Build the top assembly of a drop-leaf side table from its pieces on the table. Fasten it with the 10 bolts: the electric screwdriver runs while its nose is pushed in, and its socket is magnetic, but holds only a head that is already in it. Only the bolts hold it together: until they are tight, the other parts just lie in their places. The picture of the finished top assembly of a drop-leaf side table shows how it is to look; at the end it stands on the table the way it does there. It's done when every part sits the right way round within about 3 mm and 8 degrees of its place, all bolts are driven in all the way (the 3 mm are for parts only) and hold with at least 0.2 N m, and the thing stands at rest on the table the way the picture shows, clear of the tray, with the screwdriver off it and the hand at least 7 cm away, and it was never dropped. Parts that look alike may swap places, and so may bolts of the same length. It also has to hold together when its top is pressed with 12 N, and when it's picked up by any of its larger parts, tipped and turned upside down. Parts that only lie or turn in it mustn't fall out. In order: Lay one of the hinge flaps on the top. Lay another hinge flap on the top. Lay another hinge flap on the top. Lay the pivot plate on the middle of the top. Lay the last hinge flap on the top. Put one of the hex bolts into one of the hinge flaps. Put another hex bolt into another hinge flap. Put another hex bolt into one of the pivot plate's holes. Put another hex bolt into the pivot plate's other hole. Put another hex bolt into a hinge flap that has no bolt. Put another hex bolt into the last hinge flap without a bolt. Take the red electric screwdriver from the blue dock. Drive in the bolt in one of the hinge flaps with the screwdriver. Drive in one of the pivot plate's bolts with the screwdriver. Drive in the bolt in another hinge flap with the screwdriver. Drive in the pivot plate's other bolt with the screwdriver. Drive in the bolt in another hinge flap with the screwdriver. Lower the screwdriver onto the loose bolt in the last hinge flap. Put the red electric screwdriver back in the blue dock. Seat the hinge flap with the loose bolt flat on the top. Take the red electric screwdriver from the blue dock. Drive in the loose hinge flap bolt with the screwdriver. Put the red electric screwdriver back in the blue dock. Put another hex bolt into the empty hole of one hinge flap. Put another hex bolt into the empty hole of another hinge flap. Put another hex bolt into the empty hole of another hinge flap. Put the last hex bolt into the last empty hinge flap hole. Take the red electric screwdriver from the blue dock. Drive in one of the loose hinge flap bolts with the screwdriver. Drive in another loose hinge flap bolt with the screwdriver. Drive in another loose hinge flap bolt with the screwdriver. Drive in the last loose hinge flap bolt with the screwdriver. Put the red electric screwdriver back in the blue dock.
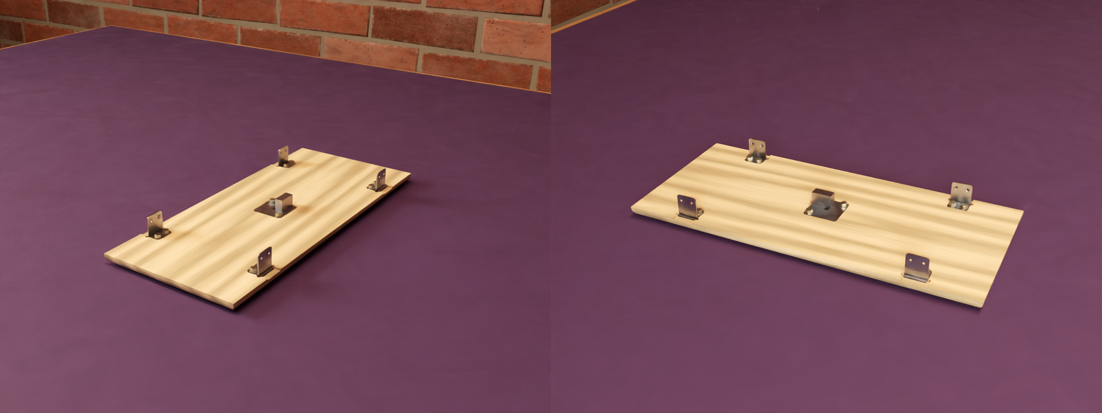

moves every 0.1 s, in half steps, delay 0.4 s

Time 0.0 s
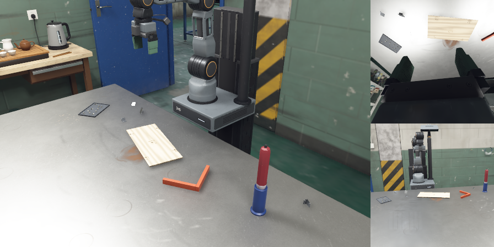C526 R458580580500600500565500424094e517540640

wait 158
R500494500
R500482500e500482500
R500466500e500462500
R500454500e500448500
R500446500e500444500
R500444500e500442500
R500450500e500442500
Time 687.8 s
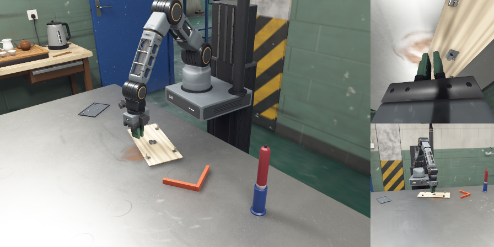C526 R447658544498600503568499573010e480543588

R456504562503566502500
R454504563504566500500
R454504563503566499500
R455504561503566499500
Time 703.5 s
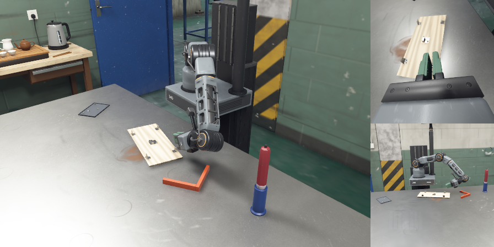C526 R492651523433532567570500571007e519583557

R558502429504440516500
R555514435503448515500
R539530453503464511500
R516542477501482505500
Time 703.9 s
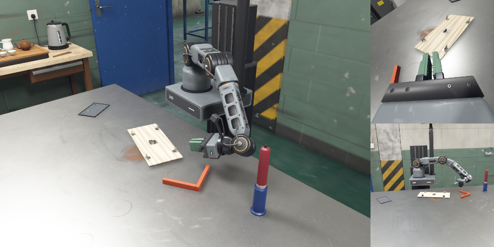C526 R506649507406518529530501595007e534591558

R500540493
R495528497
R497514501
hold
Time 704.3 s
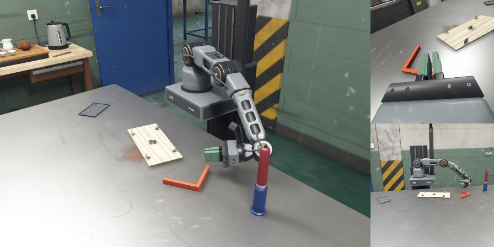C526 R516654497401510504504500600007e540601560

hold
hold
hold
hold
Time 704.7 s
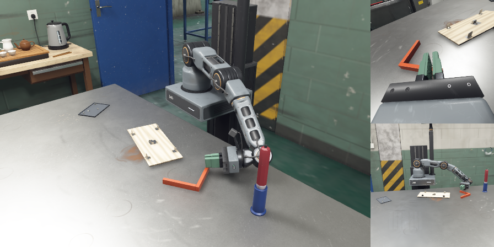C526 R515658497401510503503500600007e540605560

hold
R500500500
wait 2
R503502499
hold
R500504500
R498504499
R498504499
R501504498
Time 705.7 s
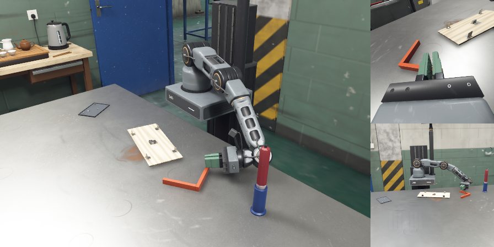C526 R515659497401510503503500600007e540606560

R500506500
R500500500
hold
hold
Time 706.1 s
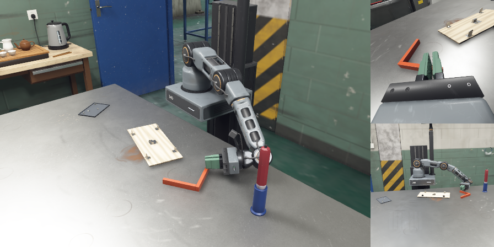C526 R515659496401510503503500600007e540607560

hold
hold
hold
hold
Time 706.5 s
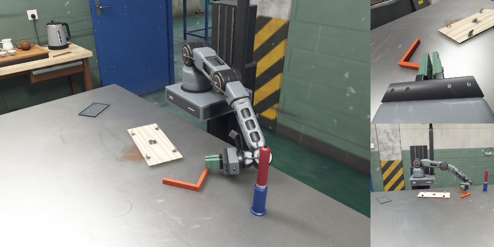C526 R515659496401510503503500600007e540607560

hold
hold
hold
hold
hold
R500500500500500500515
R500500500500500500514
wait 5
R500498500499500495500
R498498499498500487500
R496498500499498474500
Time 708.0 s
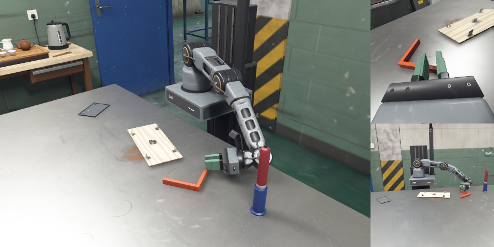C526 R515660496401510503503500600021e540607560

R495500501499498458500
R495500501499500446500
R497500501499500439500
R496500500499498434500
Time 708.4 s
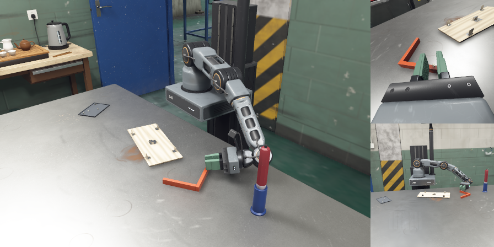C526 R515659496401517503503501600021e539600560

R496500500500498433500
R496504500499496434500
R496506500499496434500
R495506501500496433500
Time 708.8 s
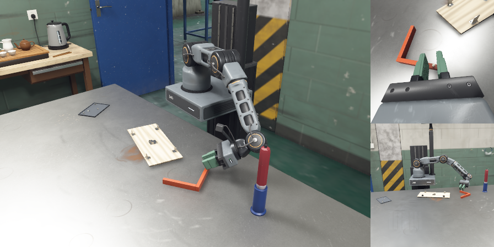C526 R514660496413549502503500600021e536585560

R497508501501496436500
R498508499502496441500
R498508499503496448500
R498506499501496459500
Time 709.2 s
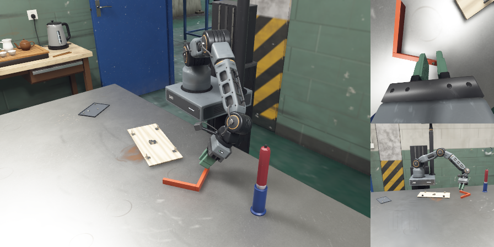C526 R513661496452588500500500600021e523565564

R500502500499496474500
R502500501501498487500
R499500502500500496500
hold
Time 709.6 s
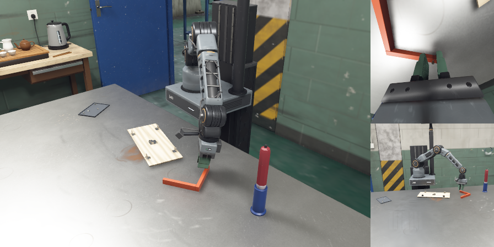C526 R513663496492600500497499600021e514561564

R500500500
hold
hold
hold
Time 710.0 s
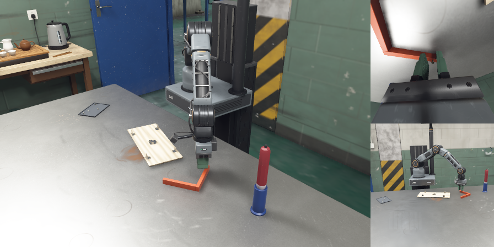C526 R513663497500600500496500600021e512561564

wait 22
R498502499
R496504500500500500496
hold
hold
R500500500500500500496
hold
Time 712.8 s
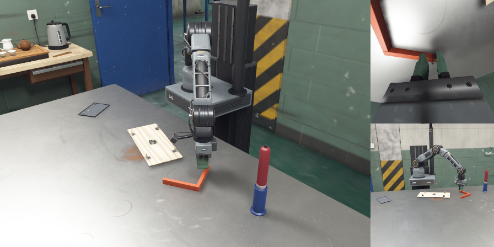C526 R513663496500600500496500600021e512562564

R500500500500500500497
hold
R500500500500500500497
hold
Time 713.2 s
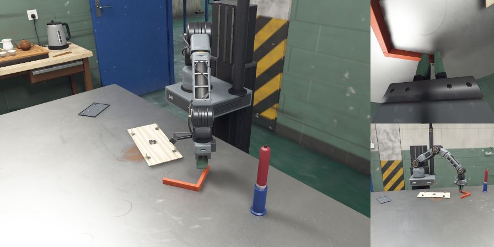C526 R512664496500600500496500600013e512562564

hold
hold
R500500500500500500497
hold
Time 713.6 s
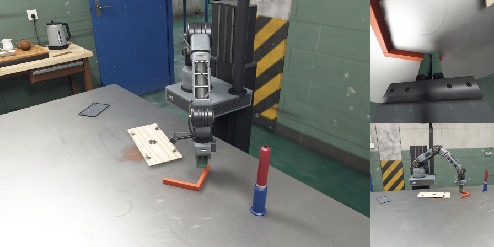C526 R513664496500600500496500600005e512562564

hold
R500500500500500500506
hold
hold
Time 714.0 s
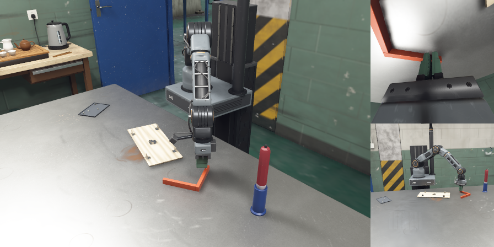C526 R513664496500600500496500600005e512562564

hold
hold
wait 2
R500492500
R500484500
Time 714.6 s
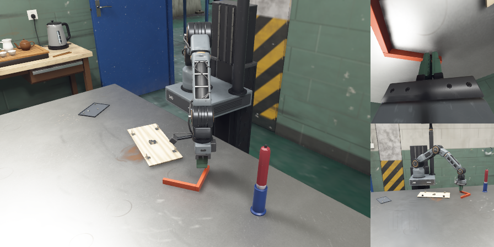C526 R513664496500600500496500600005e512562564

R485482517500496500500
R466484543500492500500
R448488565500488500500
R439492576502486501500
R435494580502486501500
R434492582501486498500
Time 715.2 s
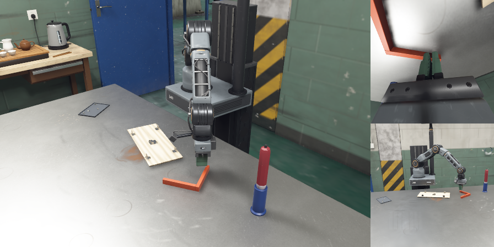C526 R512661497500600500495500600005e511559565

R436494578501486498500
R441498572502488501500
R456500555502490501500
R474500533
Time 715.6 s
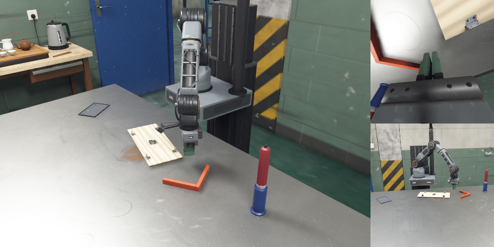C526 R498659515500600500484500599005e503547575

R485500517500496500500
hold
hold
hold
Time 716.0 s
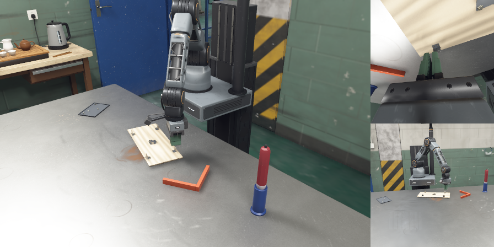C526 R487658528501600500476500597005e499543580

hold
hold
hold
hold
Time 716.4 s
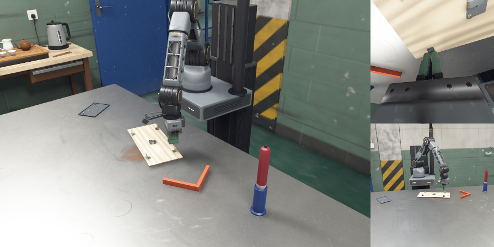C526 R486658530501600500474500597005e498542581

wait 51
R494502499
R486506496
R481512496
R481520496
R489526498
R497526501499500502500
R500518500
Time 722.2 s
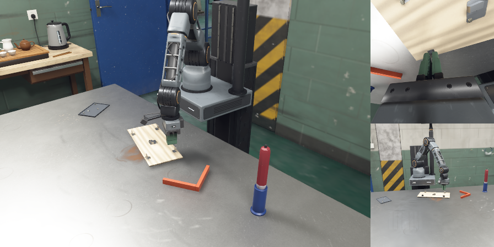C526 R483660529501600501474500597005e497543580

R500510500
hold
hold
R500500500
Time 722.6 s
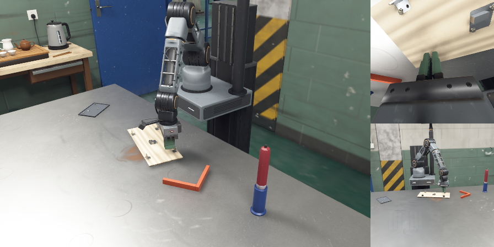C526 R482664529500600500474500597005e495546578

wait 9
R500502500
R498504499
R498506499
hold
R502506501
R502508501
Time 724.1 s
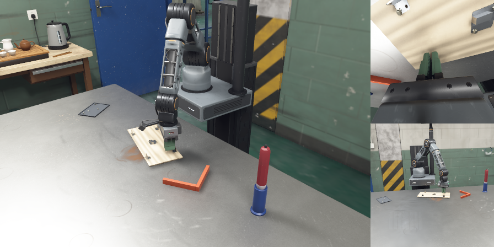C526 R482666529500600500474500597005e495547577

R500500500
hold
hold
hold
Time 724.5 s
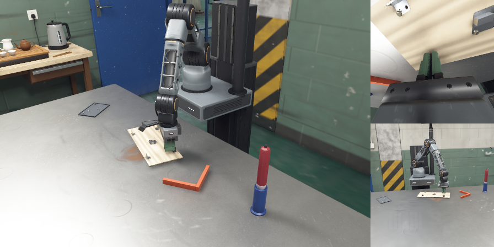C526 R482666529501600500474500597005e495547577

hold
hold
hold
hold
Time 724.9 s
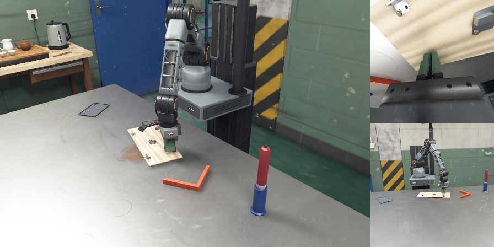C526 R482666529500600500474500597005e495547577

hold
hold
hold
hold
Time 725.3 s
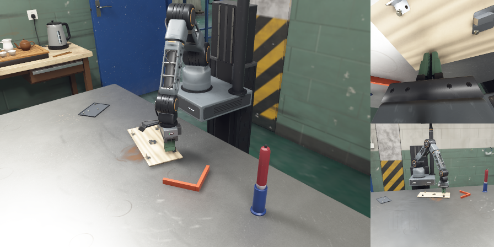C526 R482666529500600500474500597005e495547577

hold
hold
hold
hold
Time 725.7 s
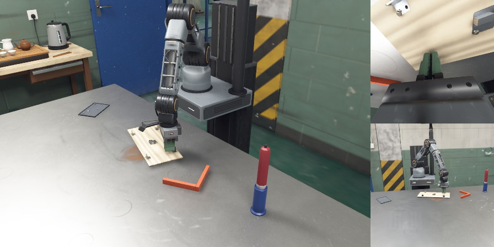C526 R482666529500600500474500597005e495547577

hold
hold
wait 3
R499502502
hold
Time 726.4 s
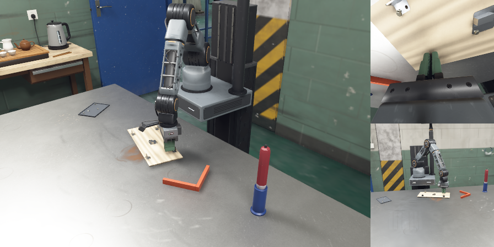C526 R482666529500600500474500597005e495547577

hold
hold
R501502503
hold
R499502502
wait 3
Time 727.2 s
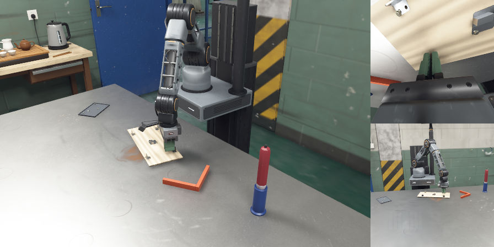C526 R482666529501600500475500597005e495547577

R499500497
hold
R501500498
R503500499
R503502499
R502502501
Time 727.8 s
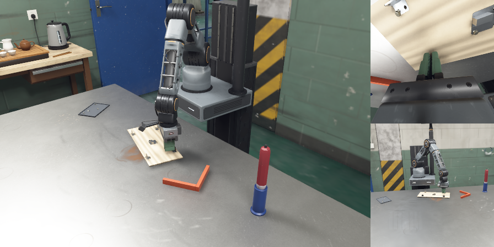C526 R482666529501600500474500597005e495547577

R497502501
hold
R497502501
hold
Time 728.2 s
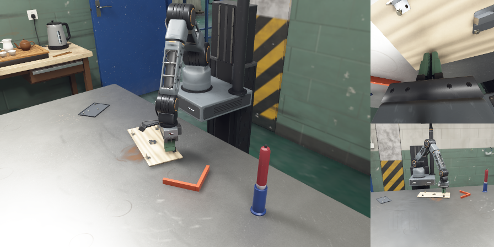C526 R482666529500600500474500597005e495547577

hold
hold
hold
hold
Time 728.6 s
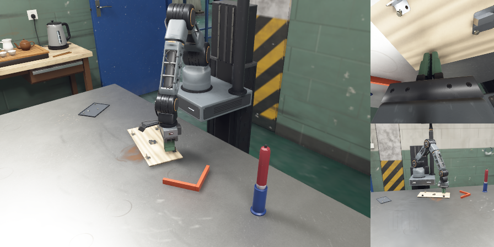C526 R482666529501600500474500597005e495547577

hold
hold
hold
hold
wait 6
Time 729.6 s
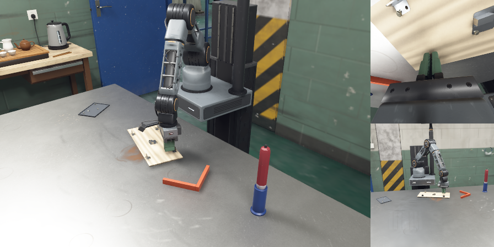C526 R482666529501600500474500597005e495547577

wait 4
R496502500
hold
R499502497
R504500498
R505500499
R506500501
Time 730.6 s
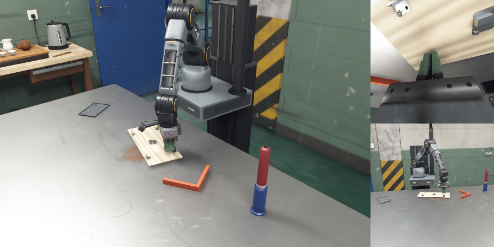C526 R481666529501600500474500597005e495547577

R505500503
R501500505
R499500506
hold
